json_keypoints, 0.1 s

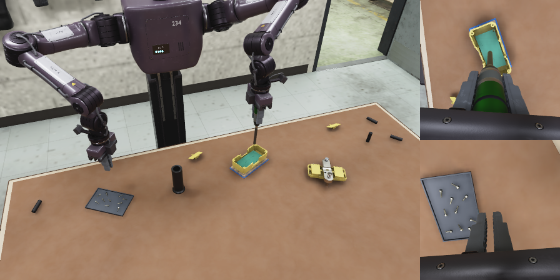R 411 -311 868, 1 2 -100, -82 57 0, 8. L 455 244 989, -1 0 -100, 100 1 -1, 30. Base. Camera 1356 -212 1736, -73 22 -65, 30 95 -1
{"right": {"points": [409.5, -313.5, 987.8, 422.5, -319.5, 867.8, 399.6, -303.5, 867.8]}, "left": {"points": [455.8, 243.7, 1109.3, 479.7, 244.1, 989.0, 429.9, 243.7, 989.5]}, "base": [0.0, 0.0, 0.000]}

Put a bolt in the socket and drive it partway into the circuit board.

{"right": {"points": [438.6, -340.2, 967.6, 452.8, -346.3, 847.8, 431.0, -327.2, 847.7]}, "left": {"points": [455.8, 243.0, 1109.9, 464.9, 243.6, 989.8, 444.9, 243.5, 990.0]}}
